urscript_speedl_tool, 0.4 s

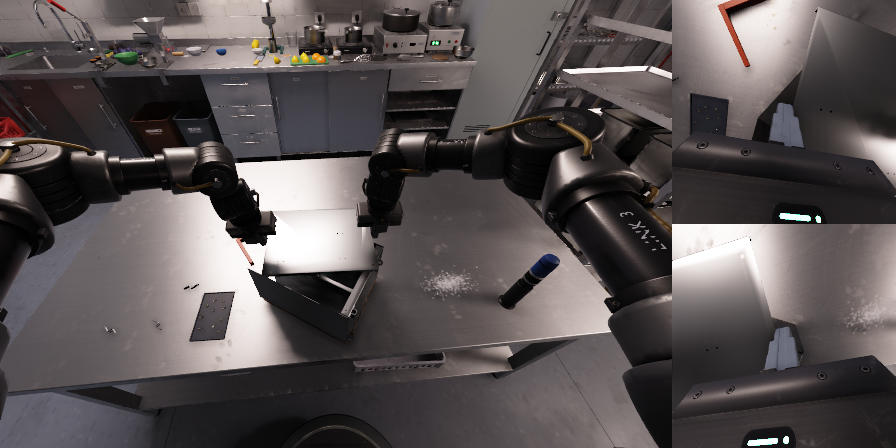R 110 552 480, 1 98 18, 100 -2 4, 0. L -201 554 454, 5 96 26, 100 -7 6, 0. Base. Camera 1513, 0 73 68, 100 0 0

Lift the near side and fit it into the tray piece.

speedl(in_tool([0.003, 0.000, -0.014, 0.00, 0.00, 0.00]), a=5) # right
rq_move(255) # right
speedl(in_tool([0.003, 0.001, -0.014, 0.00, 0.00, 0.00]), a=5) # left
rq_move(255) # left
set_base([0.000, 0.000, 0.000])
